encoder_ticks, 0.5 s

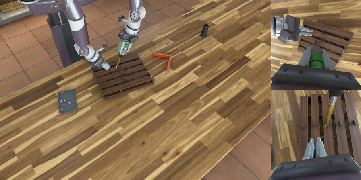R joints -23 64 42 76 116 33 -3, 354 55 86, 1 54 -84, 100 0 1, 9. L joints 2 40 35 88 34 31 -35, 409 142 220, -14 -29 -95, 0 96 -30, 33. Torso joints 889. Base. Camera 1247 -292 1022, -54 33 -77, 51 86 1
1786,2774,2523,2908,3364,2424,2013,9,2076,2508,2443,3045,2432,2402,1651,33,889,0,0,2048

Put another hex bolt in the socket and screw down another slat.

1745,2849,2497,2843,3373,2416,2053,10,2162,2449,2458,3133,2271,2266,1713,1,889,0,0,2048
